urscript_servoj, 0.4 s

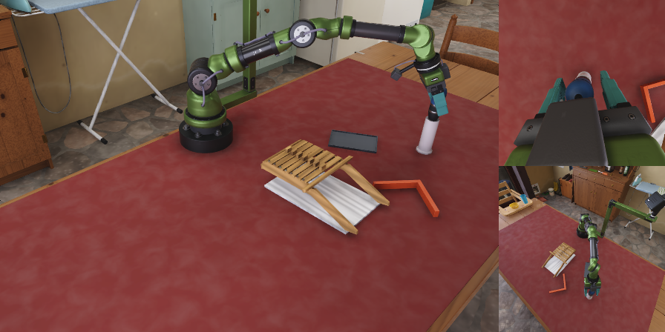R joints -46 60 -17 35 -4 72 -25, 516 452 160, 33 28 -90, 67 -75 2, 64. Camera 985 -755 771, -59 56 -58, 69 73 1
servoj([-0.8094, 1.0455, -0.2891, 0.6069, -0.0693, 1.2574, -0.4417])
rq_move(80)

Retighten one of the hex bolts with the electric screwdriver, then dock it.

servoj([-0.8140, 1.0304, -0.2901, 0.6217, -0.0709, 1.2579, -0.4418])
